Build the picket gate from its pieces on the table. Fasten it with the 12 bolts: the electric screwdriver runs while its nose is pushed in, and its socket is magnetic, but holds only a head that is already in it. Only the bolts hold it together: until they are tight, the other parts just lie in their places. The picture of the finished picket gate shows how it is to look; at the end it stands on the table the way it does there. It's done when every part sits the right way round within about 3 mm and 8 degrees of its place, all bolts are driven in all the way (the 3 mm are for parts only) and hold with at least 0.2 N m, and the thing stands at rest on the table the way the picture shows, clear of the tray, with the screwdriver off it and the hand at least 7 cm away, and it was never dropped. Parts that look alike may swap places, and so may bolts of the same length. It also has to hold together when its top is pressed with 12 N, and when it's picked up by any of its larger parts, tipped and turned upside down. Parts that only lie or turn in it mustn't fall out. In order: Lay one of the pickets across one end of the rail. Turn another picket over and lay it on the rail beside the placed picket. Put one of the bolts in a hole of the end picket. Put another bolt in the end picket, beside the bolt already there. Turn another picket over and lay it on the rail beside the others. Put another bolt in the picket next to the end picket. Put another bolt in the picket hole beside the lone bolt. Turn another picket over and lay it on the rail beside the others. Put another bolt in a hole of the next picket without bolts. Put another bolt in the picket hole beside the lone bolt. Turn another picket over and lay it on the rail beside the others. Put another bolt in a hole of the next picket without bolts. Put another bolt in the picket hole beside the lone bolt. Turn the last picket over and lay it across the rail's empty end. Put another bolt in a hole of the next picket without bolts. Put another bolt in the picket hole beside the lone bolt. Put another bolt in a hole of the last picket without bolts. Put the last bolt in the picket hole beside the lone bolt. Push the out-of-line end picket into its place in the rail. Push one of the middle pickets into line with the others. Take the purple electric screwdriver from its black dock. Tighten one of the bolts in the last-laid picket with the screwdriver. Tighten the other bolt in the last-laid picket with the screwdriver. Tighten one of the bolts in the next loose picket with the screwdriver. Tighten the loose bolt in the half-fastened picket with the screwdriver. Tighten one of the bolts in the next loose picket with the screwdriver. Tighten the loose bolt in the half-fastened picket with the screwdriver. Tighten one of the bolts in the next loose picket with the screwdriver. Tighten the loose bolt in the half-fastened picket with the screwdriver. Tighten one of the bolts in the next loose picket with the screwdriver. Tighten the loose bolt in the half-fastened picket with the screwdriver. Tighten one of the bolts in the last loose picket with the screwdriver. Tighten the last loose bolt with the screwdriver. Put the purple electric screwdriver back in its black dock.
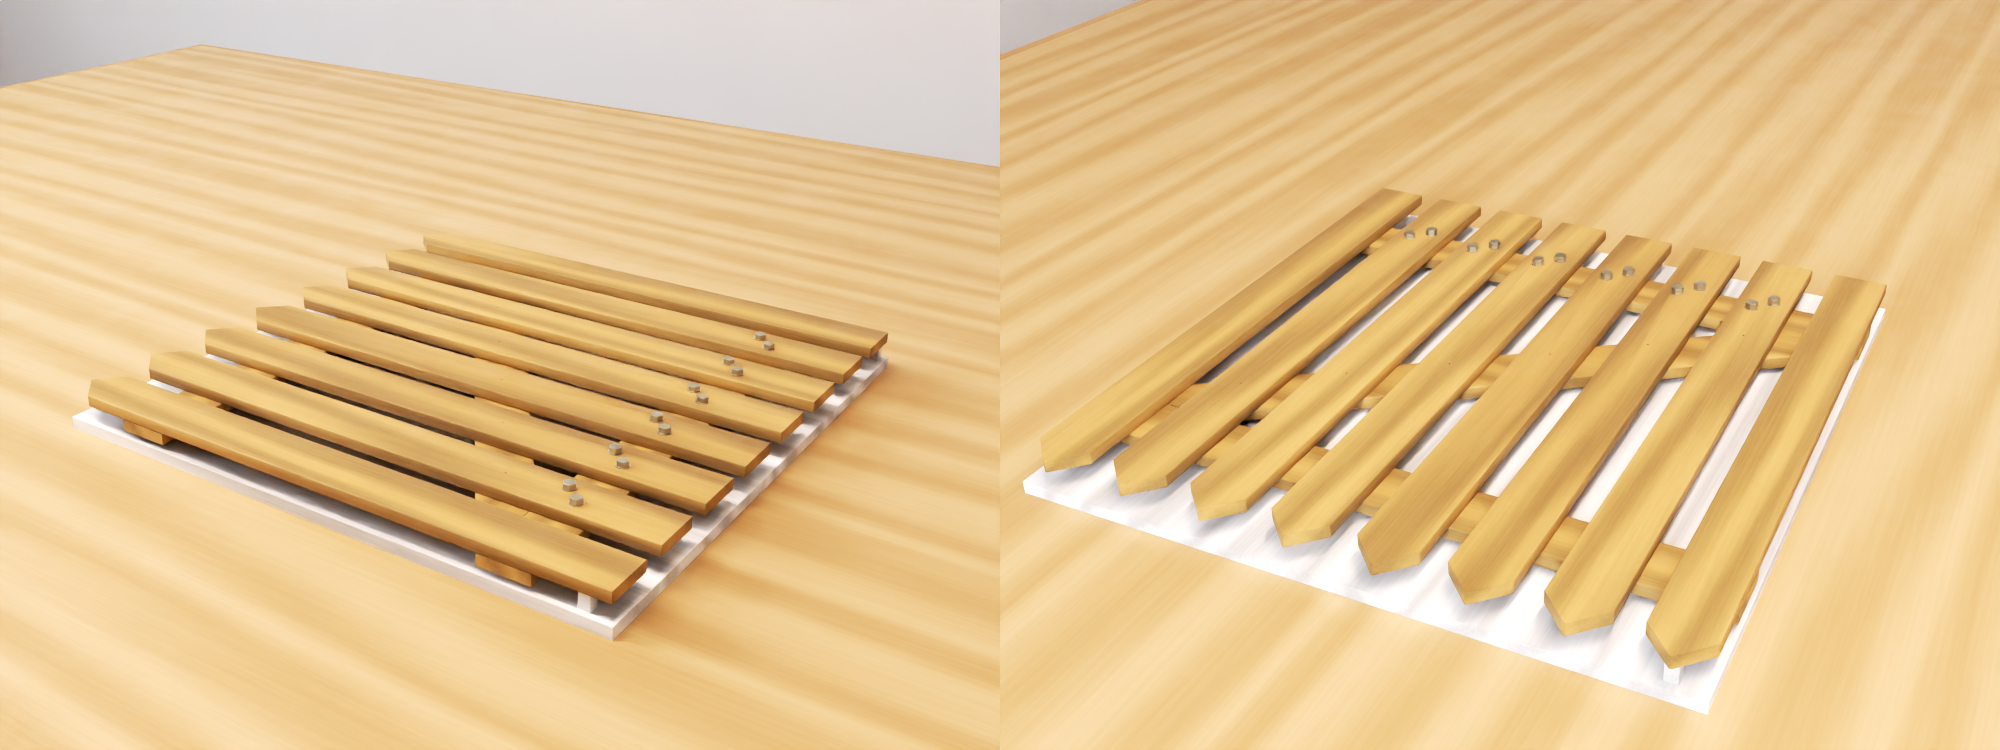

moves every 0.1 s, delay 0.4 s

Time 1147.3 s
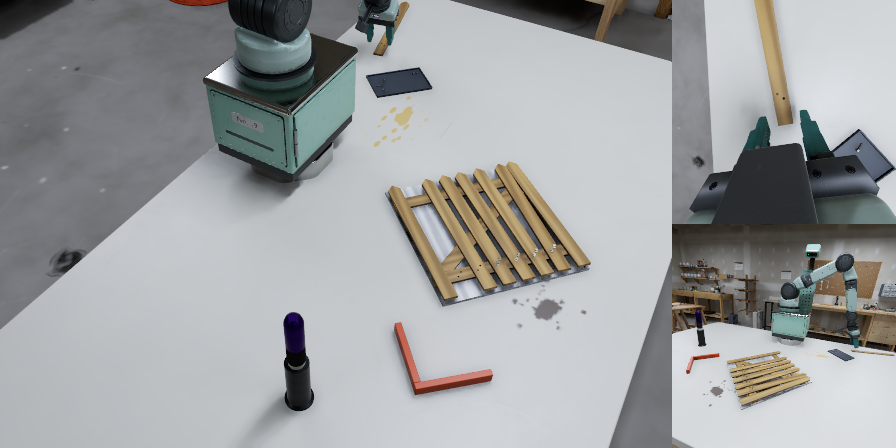C546 R528730644511594533595500468044e512598596

R500500500
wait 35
R500501500
R500504500
R500507500
R499511500
R499513500
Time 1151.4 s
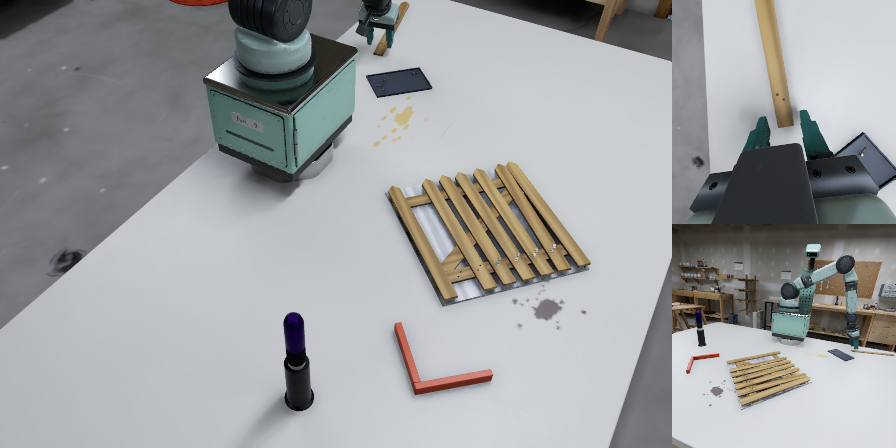C546 R528731644511594533595500468044e513600597

R499511500
R500506501
R500503500
R500501500
hold
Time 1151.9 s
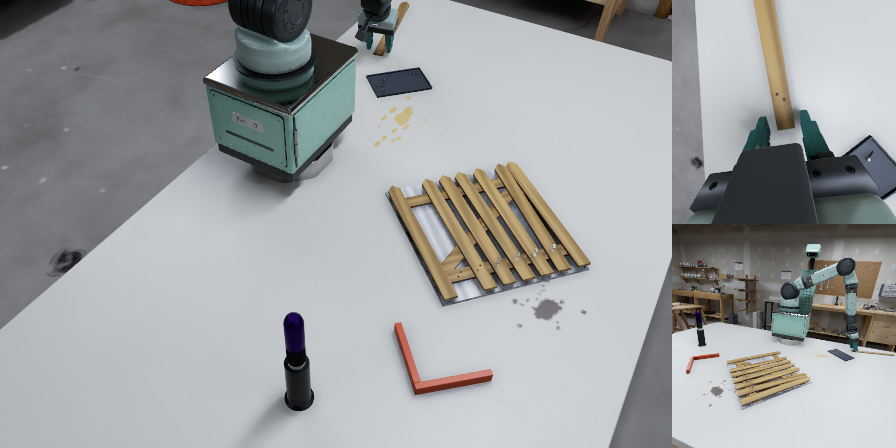C546 R528736644511594533595500468044e514604598

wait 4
R500501500
hold
R500502500
hold
R500502500
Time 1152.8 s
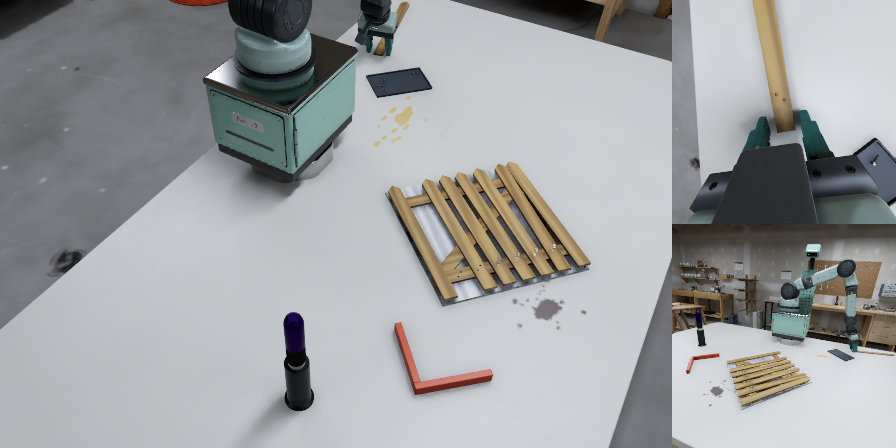C546 R528738644511594533595500468044e514605599

R500502500500500500497
hold
R500501500
R500501500500500500497
hold
R500501500500500500497
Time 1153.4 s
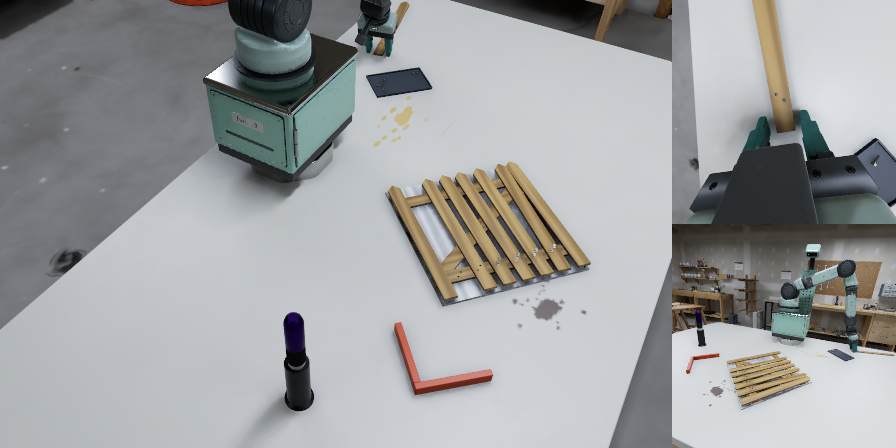C546 R528738644511594533595500468042e514606599

hold
R500501500500500500497
hold
R500501500500500500497
hold
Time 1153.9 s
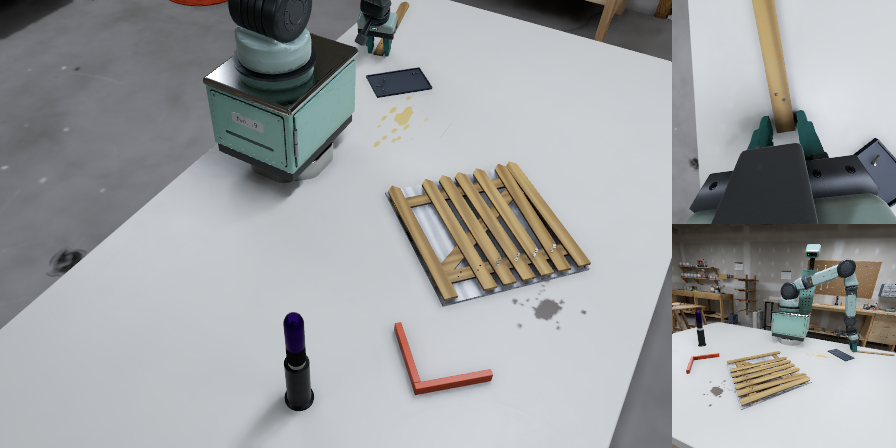C546 R528738644511594533595500468036e514606599

R499501500500500500497
hold
R499501500500500500497
hold
R500501500500500500497
